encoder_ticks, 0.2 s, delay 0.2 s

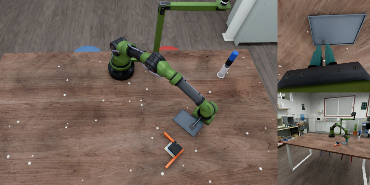R joints -35 60 19 53 -29 83 -120, 387 423 50, -17 13 -98, -61 -79 0, 14. Camera 773 56 1013, -51 4 -86, 4 100 2
1654,2732,2267,2648,1720,2996,682,14

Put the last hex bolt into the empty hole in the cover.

1725,2779,2335,2598,1789,3067,582,14
